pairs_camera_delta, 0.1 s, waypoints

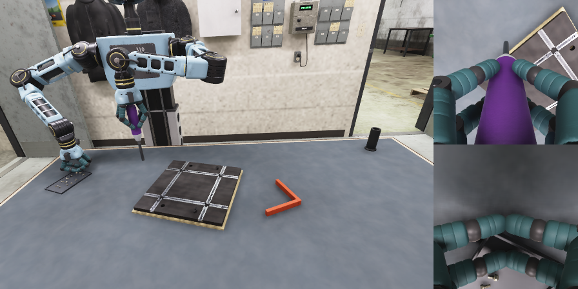R -622 122 1034, 4 86 51, 98 -13 14, 0, tips 19 -7 108, 19 6 108, -19 5 107, -19 -5 107. L -293 -73 816, 5 89 46, 85 -28 45, 10, tips 19 13 129, 19 -13 129, -19 -11 129, -19 12 129. Base. Camera 548, -5 -89 -46

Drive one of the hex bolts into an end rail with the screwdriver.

R: position x=+0 y=+0 z=+0 rotation rx=-0.1 ry=-0.7 rz=-0.4 thumb thumb_x=+0 thumb_y=+1 thumb_z=-1 index index_x=+0 index_y=-2 index_z=-1 middle middle_x=+0 middle_y=-2 middle_z=+0 ring ring_x=+0 ring_y=+0 ring_z=-1 | L: position x=+0 y=-1 z=+0 rotation rx=-0.3 ry=+0.3 rz=-0.4 grip=-10 thumb thumb_x=-1 thumb_y=-11 thumb_z=-5 index index_x=+5 index_y=+18 index_z=-9 middle middle_x=+6 middle_y=+14 middle_z=-7 ring ring_x=+6 ring_y=-14 ring_z=-7 | base forward=+0 left=-1 turn_left=+0.0
